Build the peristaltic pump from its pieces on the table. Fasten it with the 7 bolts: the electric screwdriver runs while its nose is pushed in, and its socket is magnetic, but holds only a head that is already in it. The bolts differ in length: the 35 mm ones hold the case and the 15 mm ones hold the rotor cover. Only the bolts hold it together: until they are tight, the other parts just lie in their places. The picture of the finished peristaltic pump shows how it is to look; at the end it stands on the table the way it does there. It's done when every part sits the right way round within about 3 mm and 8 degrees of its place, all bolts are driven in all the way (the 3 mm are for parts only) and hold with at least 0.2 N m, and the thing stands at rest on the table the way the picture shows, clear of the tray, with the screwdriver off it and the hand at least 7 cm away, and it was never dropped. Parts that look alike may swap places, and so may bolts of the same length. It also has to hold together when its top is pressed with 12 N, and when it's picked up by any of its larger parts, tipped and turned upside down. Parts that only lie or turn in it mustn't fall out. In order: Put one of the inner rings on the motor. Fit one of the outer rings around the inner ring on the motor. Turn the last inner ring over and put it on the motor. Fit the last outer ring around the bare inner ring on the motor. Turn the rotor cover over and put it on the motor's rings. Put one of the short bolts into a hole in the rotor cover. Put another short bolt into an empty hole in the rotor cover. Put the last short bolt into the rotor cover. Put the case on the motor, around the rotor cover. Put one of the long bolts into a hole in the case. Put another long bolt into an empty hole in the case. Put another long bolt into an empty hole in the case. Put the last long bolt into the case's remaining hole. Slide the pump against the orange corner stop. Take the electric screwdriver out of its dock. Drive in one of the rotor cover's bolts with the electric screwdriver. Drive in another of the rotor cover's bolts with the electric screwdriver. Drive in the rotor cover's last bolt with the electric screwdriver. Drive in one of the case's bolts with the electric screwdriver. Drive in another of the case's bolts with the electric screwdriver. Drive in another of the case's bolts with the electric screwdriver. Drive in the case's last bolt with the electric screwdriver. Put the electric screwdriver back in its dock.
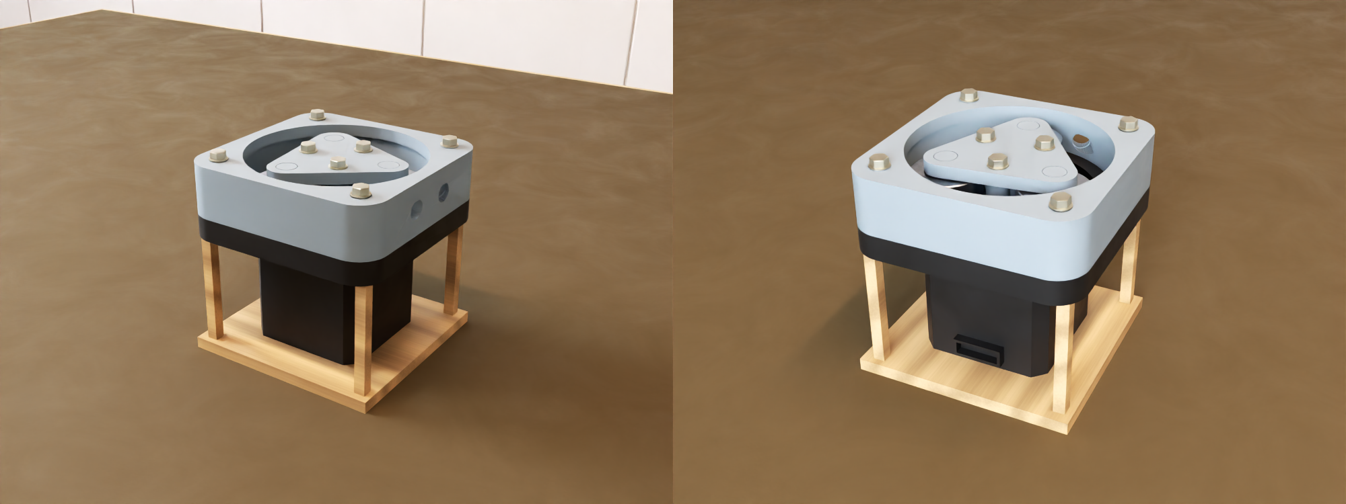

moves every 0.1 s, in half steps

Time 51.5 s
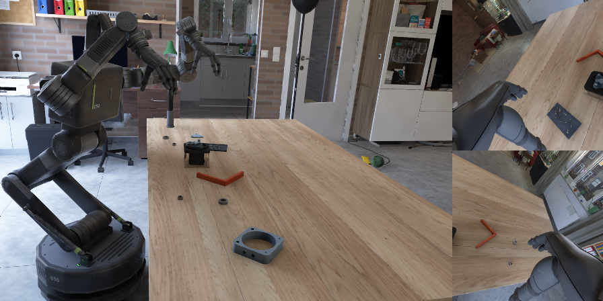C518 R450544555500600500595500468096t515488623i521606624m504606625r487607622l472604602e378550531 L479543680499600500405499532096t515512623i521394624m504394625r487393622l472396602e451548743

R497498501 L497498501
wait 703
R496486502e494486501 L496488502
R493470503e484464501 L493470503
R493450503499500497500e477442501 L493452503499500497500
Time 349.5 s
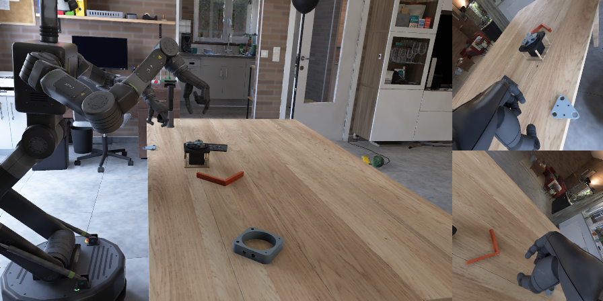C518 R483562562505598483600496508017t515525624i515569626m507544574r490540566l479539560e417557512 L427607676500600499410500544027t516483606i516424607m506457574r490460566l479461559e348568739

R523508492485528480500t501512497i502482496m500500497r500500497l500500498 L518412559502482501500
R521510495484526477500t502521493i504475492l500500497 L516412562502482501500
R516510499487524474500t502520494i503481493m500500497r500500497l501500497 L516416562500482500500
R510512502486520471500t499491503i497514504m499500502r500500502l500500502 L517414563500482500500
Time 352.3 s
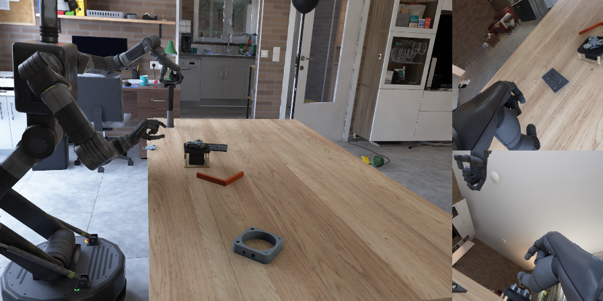C518 R438600625591517538514402510015t515526624i515567625m506544574r490540566l479539560e404593529 L437563706500600499401500514027t516483606i516424607m506457574r490460566l479461559e352549744

R419550536508468491500
R418550533508468491500e487520525
R420548532508468491500
R419550529509468494500
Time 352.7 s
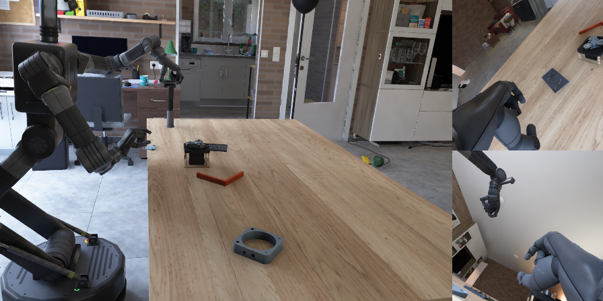C518 R421610634580508559506400506015t515526624i515567625m506544574r490540566l479539560e400598535 L437563706500600499401500514027t516483606i516424607m506457574r490460566l479461559e352549743

R422552529508468496500
R427548528506470495500
R436544529506472495500
R451540532505478496500
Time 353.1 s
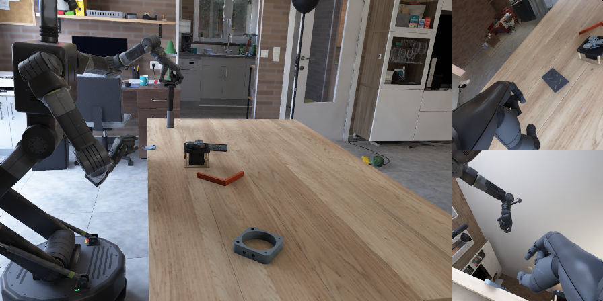C518 R408619640568503573502400502015t515526624i515567625m506544574r490540566l479539560e397602542 L437563706500600499401500514027t516483606i516424607m506457574r490460566l479461559e352549743

R468538536504482498500
R489532536503490499500
R508528535501494498500
R517522531
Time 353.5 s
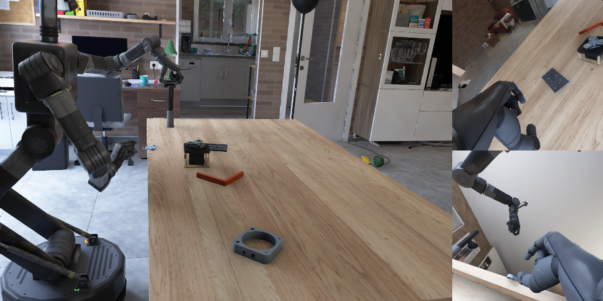C518 R405627649561500579500400500015t515526624i515567625m506544574r490540566l479539560e394606551 L437563706500600499401500514027t516483606i516424607m506457574r490460566l479461559e352549743

R521516526
R516510519
R510506510
R504502505
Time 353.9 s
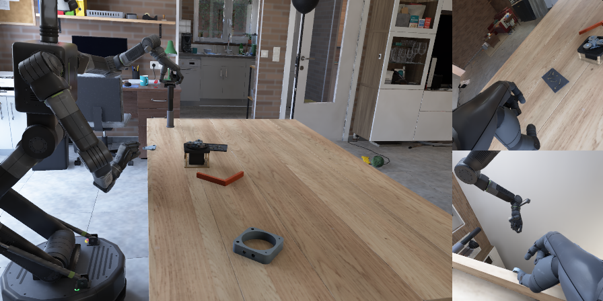C518 R408629652561500579500400500015t515526624i515567625m506544574r490540566l479539560e393606556 L437563706500600499401500514027t516483606i516424607m506457574r490460566l479461559e352549743

hold
hold
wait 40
R501498498
R503498502
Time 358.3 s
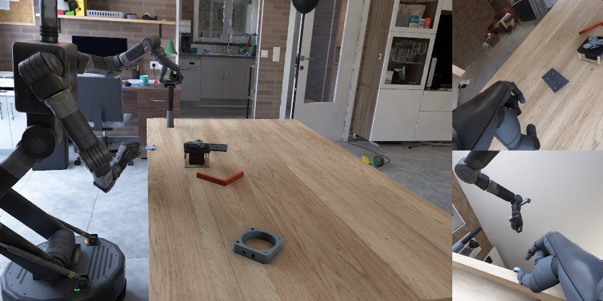C518 R408629653561500579500400500015t515526624i515567625m506544574r490540566l479539560e393606556 L437563706500600499401500514027t516483606i516424607m506457574r490460566l479461559e352549743

R505500503
R507500505502500501500
R507500505
R507498507
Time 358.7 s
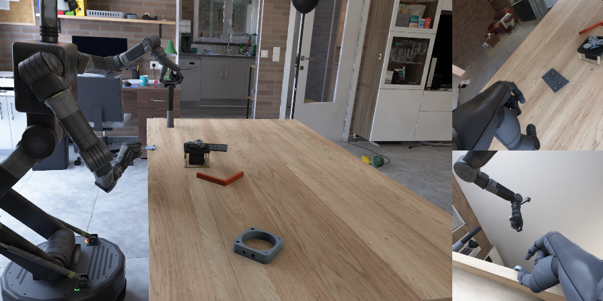C518 R410630654561500579500400500015t515526624i515567625m506544574r490540566l479539560e393606558 L437563706500600499401500514027t516483606i516424607m506457574r490460566l479461559e352549743

R507498507
R508498506
R508498506
R507498507
